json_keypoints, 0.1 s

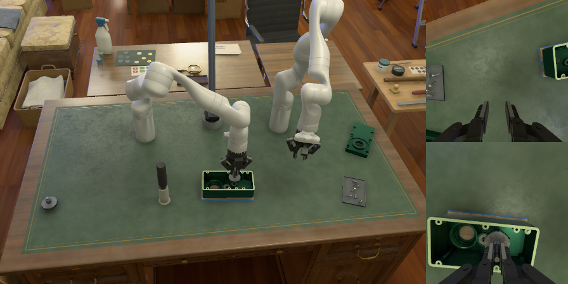R 416 44 110, -1 0 -100, 0 100 0, 9. L 427 304 193, 0 1 -100, -30 -95 -1, 28. Camera 1457 -208 1349, -70 10 -71, 12 99 2
{"right": {"points": [417.1, 43.9, 230.1, 416.3, 29.9, 110.1, 416.4, 59.0, 110.2]}, "left": {"points": [427.1, 303.5, 312.5, 419.7, 281.5, 192.4, 434.4, 327.3, 192.7]}}

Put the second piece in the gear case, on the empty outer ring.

{"right": {"points": [417.6, 44.9, 214.6, 417.2, 35.9, 94.5, 417.3, 55.9, 94.6]}, "left": {"points": [427.0, 303.9, 312.5, 419.6, 281.6, 192.4, 434.3, 327.5, 192.6]}}
